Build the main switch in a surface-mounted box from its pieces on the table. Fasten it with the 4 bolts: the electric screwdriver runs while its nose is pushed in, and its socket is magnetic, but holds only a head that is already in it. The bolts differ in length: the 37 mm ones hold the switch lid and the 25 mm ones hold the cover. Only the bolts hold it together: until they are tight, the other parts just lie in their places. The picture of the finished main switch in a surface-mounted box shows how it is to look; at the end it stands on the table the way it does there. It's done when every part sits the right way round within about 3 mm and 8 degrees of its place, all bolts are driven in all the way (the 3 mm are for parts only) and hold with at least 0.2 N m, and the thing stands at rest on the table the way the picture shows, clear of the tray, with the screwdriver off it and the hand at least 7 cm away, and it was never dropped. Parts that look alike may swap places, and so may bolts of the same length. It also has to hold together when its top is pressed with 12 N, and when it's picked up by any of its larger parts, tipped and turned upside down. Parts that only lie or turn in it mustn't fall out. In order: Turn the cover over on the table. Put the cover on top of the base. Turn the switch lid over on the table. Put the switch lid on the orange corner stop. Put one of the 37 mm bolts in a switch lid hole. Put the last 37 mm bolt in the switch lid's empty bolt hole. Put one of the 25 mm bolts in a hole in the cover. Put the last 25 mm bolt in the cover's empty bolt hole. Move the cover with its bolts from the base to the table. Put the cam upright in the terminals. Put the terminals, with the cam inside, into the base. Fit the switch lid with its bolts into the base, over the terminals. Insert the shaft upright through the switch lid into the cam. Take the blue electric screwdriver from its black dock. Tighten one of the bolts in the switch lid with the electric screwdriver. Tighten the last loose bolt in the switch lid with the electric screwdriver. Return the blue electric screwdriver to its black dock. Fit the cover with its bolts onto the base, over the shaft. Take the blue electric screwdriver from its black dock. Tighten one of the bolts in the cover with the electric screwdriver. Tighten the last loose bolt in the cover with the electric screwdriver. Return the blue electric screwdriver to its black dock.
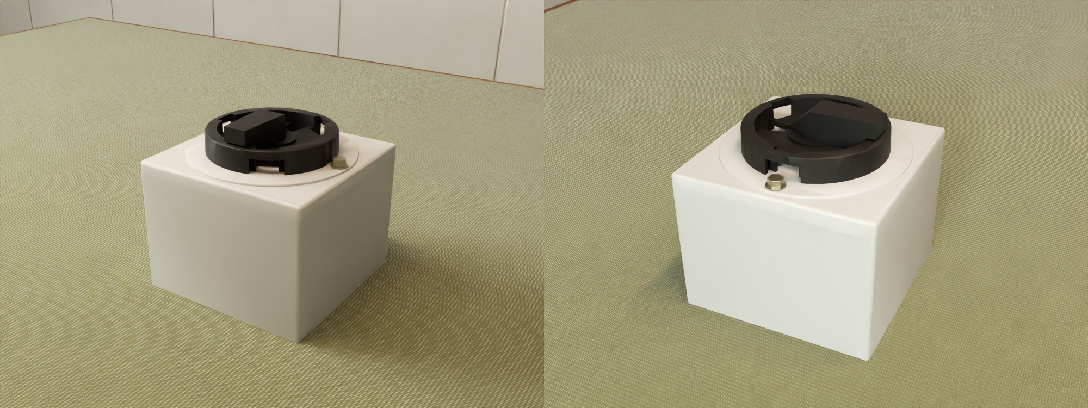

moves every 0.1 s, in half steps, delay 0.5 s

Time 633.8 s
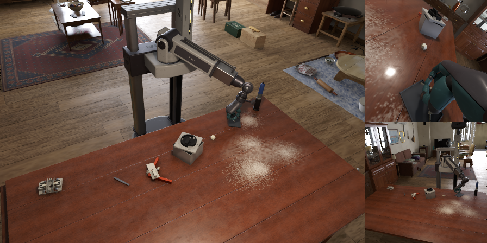C541 R591773576516599494408512462000t518541603i520554603m507533575r492529567l483531560e586713603

hold
hold
hold
hold
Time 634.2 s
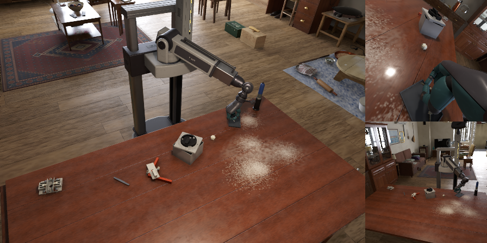C541 R591773576516599494408512462000t518541603i520554603m507533575r492529568l483530561e586713603

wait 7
R499496494500496503500
R498492489503490507500
R497490480505484511500
R498488476505480514500
R496488475507478515500
R495488476507478515500
R496486475505478516500
R498486476505480516500
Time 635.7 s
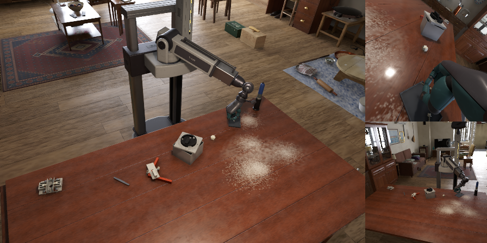C541 R590772573510599497411508455000t518541603i520554603m507533575r492529568l483530561e587713602

R497486473507480517500
R496488475507480517500
R496488475507480517500
R496488475507480517500
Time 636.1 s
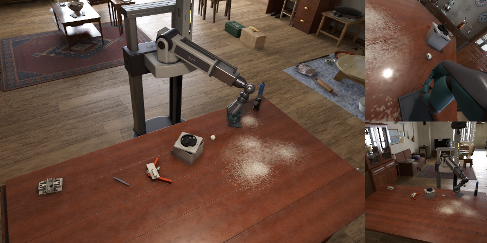C541 R589769569501600502418501443000t518541603i520554603m507533575r492529568l483530561e588712599

R498486476509482519500
R498486476509482519500
R498488476510482517500
R495488476510482520500
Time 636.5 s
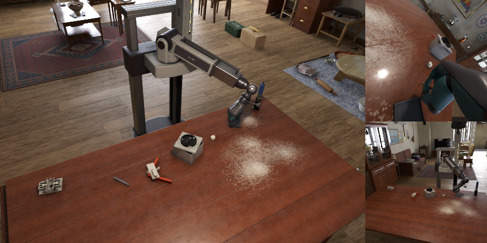C541 R588766564487599506427495431000t518541603i520554603m507533575r492529568l483530561e591711595

R496486475510482520500
R498488476509484519500
R498488476512484518500
R496490478512486518500
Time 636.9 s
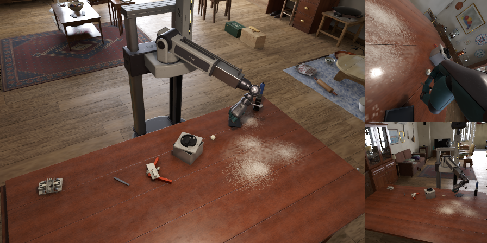C541 R587763559471595510440490421000t518541603i520554603m507533575r492529568l483530561e594711591

R496490478510486520500
R496490478510486520500
R496490478512486518500
R496490478512488518500
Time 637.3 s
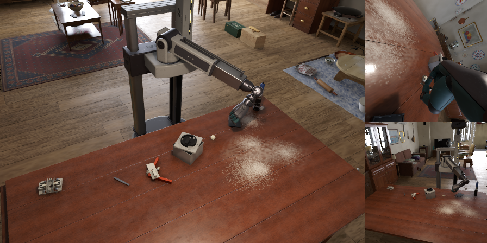C541 R586760555458590513450489414000t518541603i520554603m507533575r492529568l483530561e597711587

R496488478513488519500
R496490478513488519500
R495490476513488519500
R495490476513488519500
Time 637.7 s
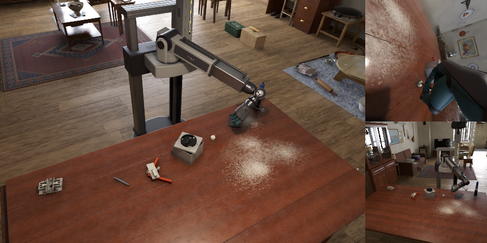C541 R585758550443581515462490408000t518541603i520554603m507533575r492529568l483530561e600712583

R496490478513490519500
R496492478513490519500
R496490478513490519500
R495490479513492519500
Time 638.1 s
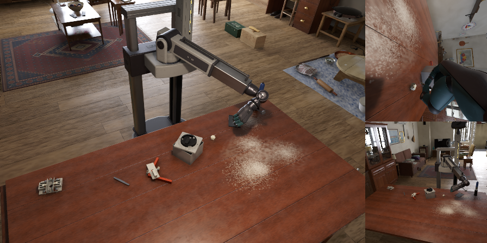C541 R584755546432572517470494405000t518541603i520554603m507533575r492529568l483530561e603713578

R496490478515492521500
R496490478515492521500
R496490478515492521500
R494490478516494519500
